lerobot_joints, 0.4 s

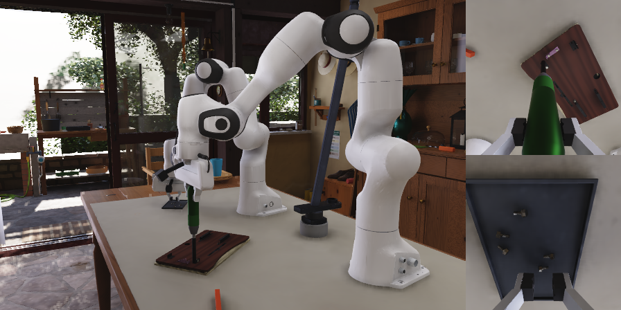R joints -47 18 1 156 -2 6 77, 332 -638 30, 0 0 -100, 86 -51 1, 18. L joints 16 2 16 135 -1 42 36, 494 92 219, 3 -1 -100, 6 -100 1, 33. Camera 863 1145 487, -42 -90 -14, -90 43 -1
{"right_j1.pos": -46.9, "right_j2.pos": 17.9, "right_j3.pos": 0.7, "right_j4.pos": 155.8, "right_j5.pos": -2.3, "right_j6.pos": 6.3, "right_j7.pos": 76.9, "right_grip.pos": 22, "left_j1.pos": 15.6, "left_j2.pos": 2.0, "left_j3.pos": 16.2, "left_j4.pos": 134.8, "left_j5.pos": -1.5, "left_j6.pos": 41.8, "left_j7.pos": 36.5, "left_grip.pos": 41}

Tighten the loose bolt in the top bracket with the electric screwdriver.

{"right_j1.pos": -46.9, "right_j2.pos": 17.9, "right_j3.pos": 0.7, "right_j4.pos": 155.8, "right_j5.pos": -2.3, "right_j6.pos": 6.3, "right_j7.pos": 76.9, "right_grip.pos": 22, "left_j1.pos": 15.5, "left_j2.pos": 1.9, "left_j3.pos": 16.2, "left_j4.pos": 134.9, "left_j5.pos": -1.1, "left_j6.pos": 41.6, "left_j7.pos": 36.2, "left_grip.pos": 0}
